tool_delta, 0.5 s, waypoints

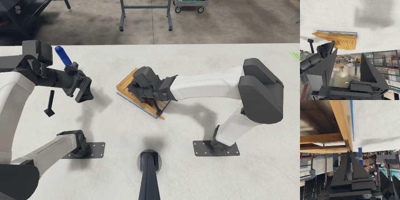R -64 552 384, -60 63 49, -55 12 -83, 5. L -262 452 332, 47 75 46, -67 -3 74, 70. Camera 1392, 0 84 55, 100 0 0

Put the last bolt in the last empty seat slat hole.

R502500502500501500495 L500500500
